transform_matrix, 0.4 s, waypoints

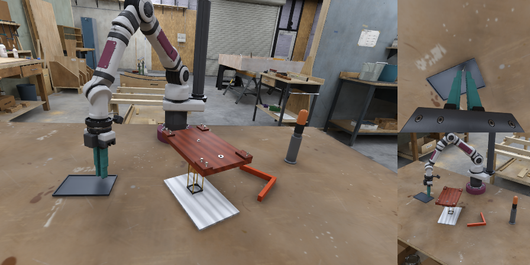R 335 -241 29, 7 -4 -100, 54 84 0, 10. Camera 910 -54 407, -91 16 -38, 15 99 7
matrix: -0.841 0.537 0.065 0.335 0.535 0.844 -0.042 -0.241 -0.077 0.000 -0.997 0.029; gripper: 0.010

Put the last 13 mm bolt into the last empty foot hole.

matrix: -0.841 0.537 0.068 0.334 0.535 0.844 -0.047 -0.241 -0.083 -0.003 -0.997 0.014
